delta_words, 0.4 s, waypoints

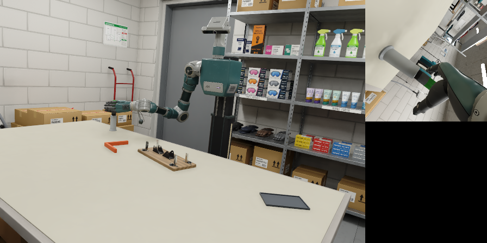R -422 278 1809, -67 12 73, -73 9 -68, 96, tips 15 -12 123, 21 105 125, 4 106 126, -13 107 122, -28 104 102. Base. Camera 420, 2 18 98, 100 -9 0

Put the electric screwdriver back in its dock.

R right 30 near 33 tipaway 0t500500500i500501499m500500500r500500500l500500500 B500500500
